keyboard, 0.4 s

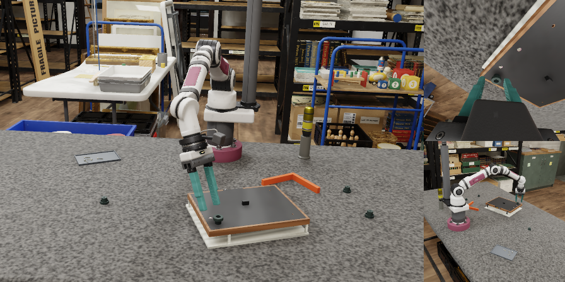R 12 513 1004, 28 91 -29, 66 3 75, 38. Camera 608, 1 33 94, 100 -4 0

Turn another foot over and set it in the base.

> a58 r4 w34 i7 q3 j14
